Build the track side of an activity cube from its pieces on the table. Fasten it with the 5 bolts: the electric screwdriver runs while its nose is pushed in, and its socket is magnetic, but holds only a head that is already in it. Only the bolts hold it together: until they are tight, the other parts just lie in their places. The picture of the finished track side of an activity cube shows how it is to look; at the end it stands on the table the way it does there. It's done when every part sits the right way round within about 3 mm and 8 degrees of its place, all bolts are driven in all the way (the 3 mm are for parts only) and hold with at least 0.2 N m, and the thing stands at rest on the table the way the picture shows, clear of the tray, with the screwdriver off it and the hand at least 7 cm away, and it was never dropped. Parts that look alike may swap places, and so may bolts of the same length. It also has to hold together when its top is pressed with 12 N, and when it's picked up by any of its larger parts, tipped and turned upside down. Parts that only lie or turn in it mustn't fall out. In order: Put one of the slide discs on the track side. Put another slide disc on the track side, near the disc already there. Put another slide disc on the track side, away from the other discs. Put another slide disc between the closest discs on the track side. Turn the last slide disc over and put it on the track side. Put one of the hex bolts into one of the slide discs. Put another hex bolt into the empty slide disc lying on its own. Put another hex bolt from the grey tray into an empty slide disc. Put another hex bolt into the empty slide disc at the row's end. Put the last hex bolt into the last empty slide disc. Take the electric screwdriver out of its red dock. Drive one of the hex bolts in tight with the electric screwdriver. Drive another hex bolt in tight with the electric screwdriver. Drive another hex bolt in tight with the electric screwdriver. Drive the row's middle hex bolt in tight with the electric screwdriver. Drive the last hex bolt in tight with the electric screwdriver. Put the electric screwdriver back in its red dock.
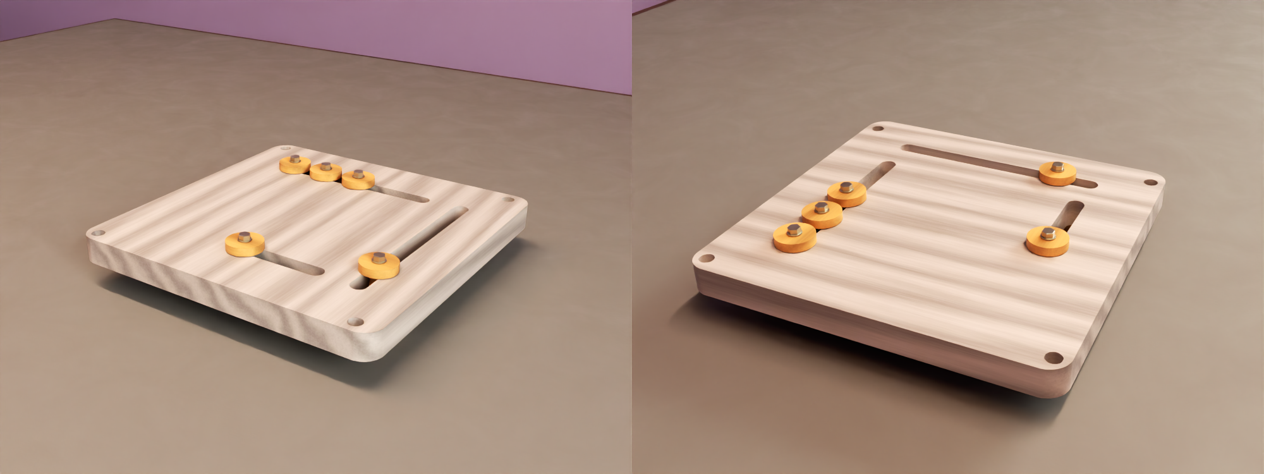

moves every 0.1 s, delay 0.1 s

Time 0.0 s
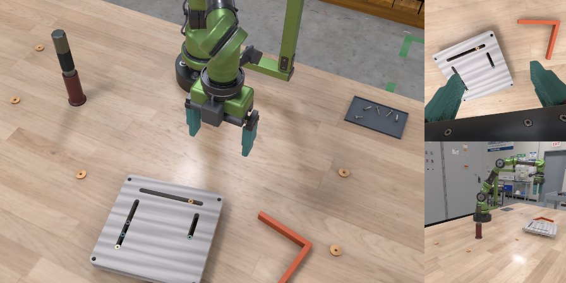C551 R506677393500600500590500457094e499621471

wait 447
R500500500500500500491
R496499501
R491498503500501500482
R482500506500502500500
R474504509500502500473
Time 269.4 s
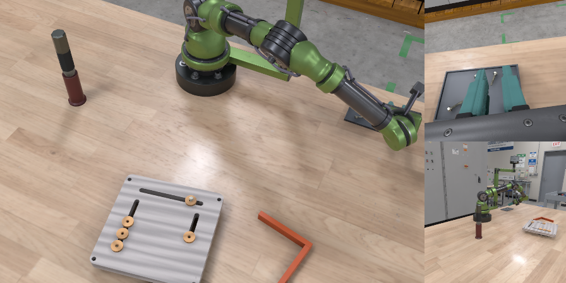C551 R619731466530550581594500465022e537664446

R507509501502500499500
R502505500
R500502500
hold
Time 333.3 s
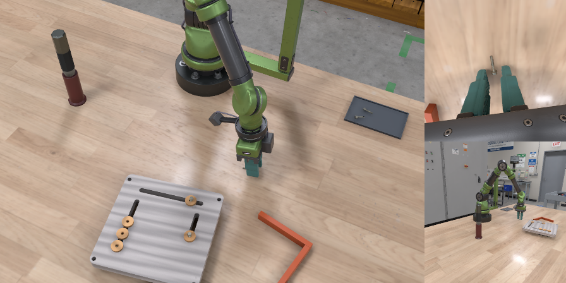C551 R527742424508600498529500596023e491625464

R497498500506500519497
R497498501505500519500
R498498501505500518500
R498498501506500518500
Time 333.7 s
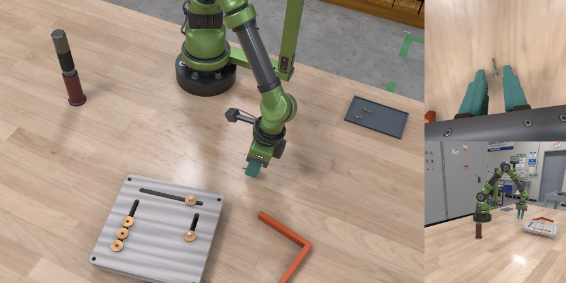C551 R526741424481598506529500596022e502628461

R498498501506500518500
R498498501506500518500
R498498501506500518500
R499499501506500519500
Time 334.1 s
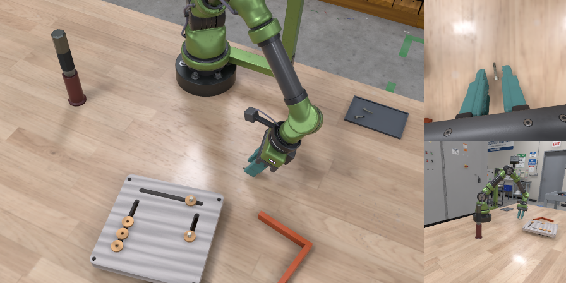C551 R525740425455588514529500596022e512634456

R499499501506500519500
R499499501506500518500
R499498500505500518500
R500498500505499518500e522526492
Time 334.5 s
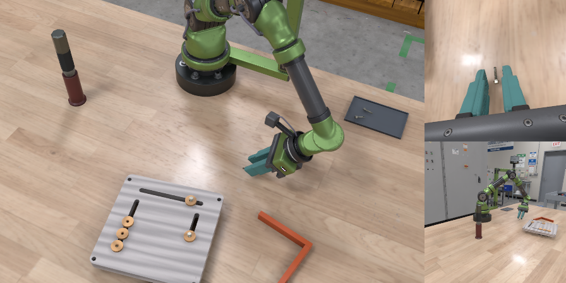C551 R524739425433571521530499595022e524643452

R500499500506499517500
R500499500505500514500e513523493
R500499500503500510500
R500500500501500505500
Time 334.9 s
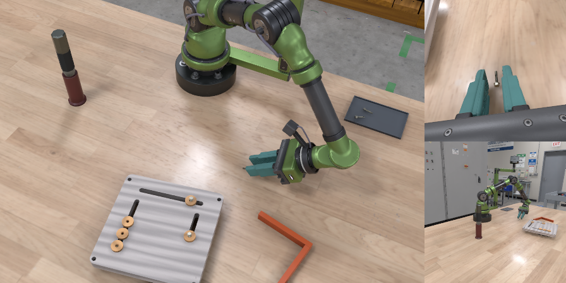C551 R524739425418551525529500596022e533654449

hold
hold
R500500500500500500500
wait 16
R500500500500500500493
Re495502496
R499501500500501500500
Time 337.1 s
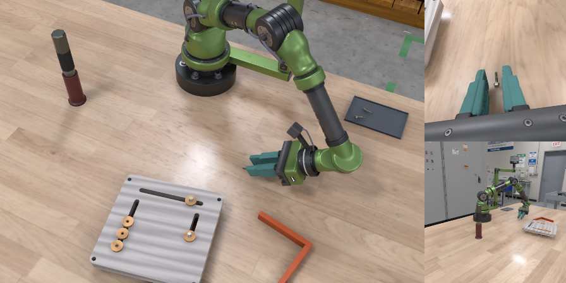C551 R524739425416547526529500596022e534656448

R499503500500502500500
R500503500500502500500e495505495
R500502500
R500502500500501500500
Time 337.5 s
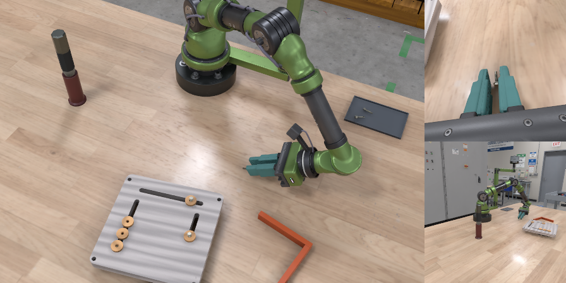C551 R524739425416547527531500595015e532657446

R500502500500501500500
hold
hold
R500500500500500500485
